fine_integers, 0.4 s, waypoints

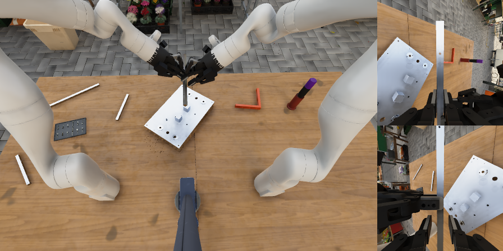R 415 -17 268, 0 71 -70, 0 -70 -71, 32. L 451 15 265, 0 -70 -71, 0 -71 70, 11. Camera -94 -2 808, 49 -1 -87, -2 -100 0
41527,-1721,26817,-23531,-8,20,3179,45090,1492,26492,23637,-69,-13,1055

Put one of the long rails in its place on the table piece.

41429,-5718,29817,-23642,9,16,3176,45079,1589,26598,23570,-4,-9,0
